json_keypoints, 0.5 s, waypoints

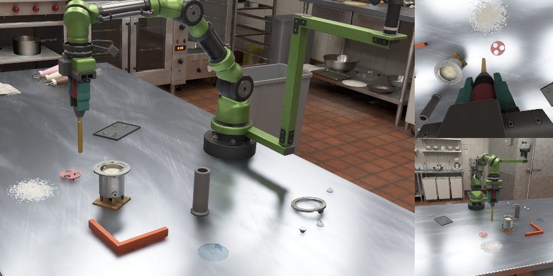R 515 12 231, 0 0 -100, 2 -100 1, 35. Camera 1037 1230 657, -57 -74 -36, -81 59 6
{"arm": {"points": [514.3, 12.9, 351.3, 514.3, 40.0, 231.2, 515.3, -15.5, 231.5]}}

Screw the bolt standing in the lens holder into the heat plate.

{"arm": {"points": [507.4, 111.1, 385.9, 503.8, 132.7, 265.7, 512.6, 88.2, 266.0]}}
